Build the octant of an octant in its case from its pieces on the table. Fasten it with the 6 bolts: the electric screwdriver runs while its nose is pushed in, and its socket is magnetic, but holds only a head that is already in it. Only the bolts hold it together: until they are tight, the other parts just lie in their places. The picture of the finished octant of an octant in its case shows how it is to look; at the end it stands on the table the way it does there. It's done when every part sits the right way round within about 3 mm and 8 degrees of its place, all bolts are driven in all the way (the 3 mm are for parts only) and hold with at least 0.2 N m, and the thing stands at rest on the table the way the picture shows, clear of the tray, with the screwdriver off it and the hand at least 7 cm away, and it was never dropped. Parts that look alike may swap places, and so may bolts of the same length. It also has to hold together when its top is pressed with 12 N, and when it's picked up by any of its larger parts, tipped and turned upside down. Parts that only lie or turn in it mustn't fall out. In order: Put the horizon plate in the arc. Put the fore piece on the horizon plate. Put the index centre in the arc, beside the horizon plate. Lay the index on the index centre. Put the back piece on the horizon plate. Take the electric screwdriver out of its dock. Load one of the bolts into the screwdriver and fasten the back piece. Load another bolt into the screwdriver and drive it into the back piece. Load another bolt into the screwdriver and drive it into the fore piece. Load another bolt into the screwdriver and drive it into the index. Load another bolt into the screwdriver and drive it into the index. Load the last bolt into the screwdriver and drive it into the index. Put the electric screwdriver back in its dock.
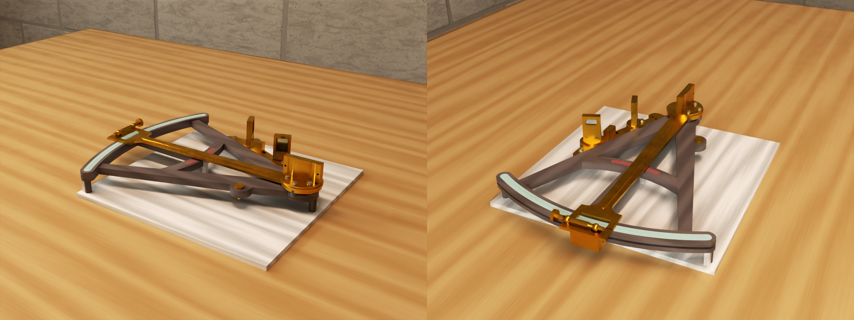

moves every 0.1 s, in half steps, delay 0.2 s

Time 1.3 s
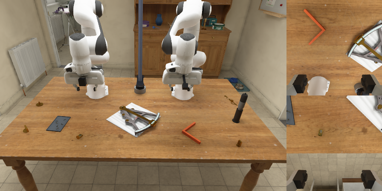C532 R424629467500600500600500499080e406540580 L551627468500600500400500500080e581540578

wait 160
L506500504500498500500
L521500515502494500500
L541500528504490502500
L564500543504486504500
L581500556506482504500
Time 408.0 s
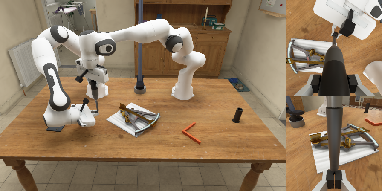C532 R431675479585517549550500413001e363575528 L431627478499600500415500552037e538573534

hold
hold
hold
hold
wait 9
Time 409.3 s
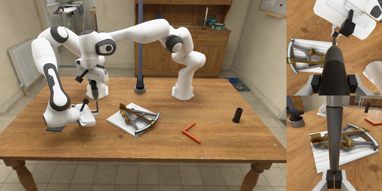C532 R431675479585517549550500413001e363575528 L431627478499600500415500552037e538573534

hold
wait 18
L500498500500510500500
L500500500500526500500
L500502500
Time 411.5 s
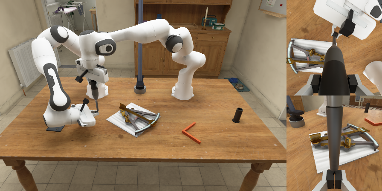C532 R431675479585517549550500413001e363575528 L431627478499600500415500552037e538573534

L500502500502492500500
L500500500500480500500
R500498500500500500521 L500500502500488500500
R500500500
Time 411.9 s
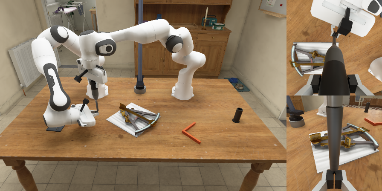C532 R431675479585518549550500413002e363575528 L431627478499600500419499559037e538573533

hold
hold
hold
hold
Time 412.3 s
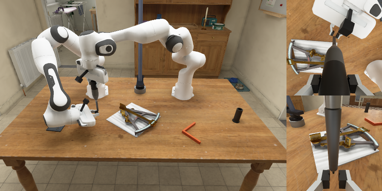C532 R431675479585518549550500413020e363575528 L431628478499600500416499555037e538573534

hold
R490498494
R475494485
R449494478496500506503 L508496506500504500500
R427498476487498515497 L523492519498510500500
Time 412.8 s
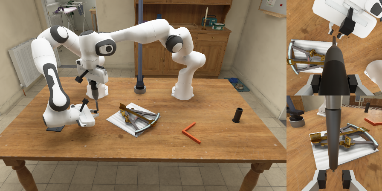C532 R430675478585518549550500413023e363576528 L431628478499600500416499555037e538573534

R415504482479494527500 L542496536498520500500e553446515
R416512492472492539500 L559506553498526500500
R418516498466490544500 L573518562500530500500
R418516500464490546497 L575518566500532500500
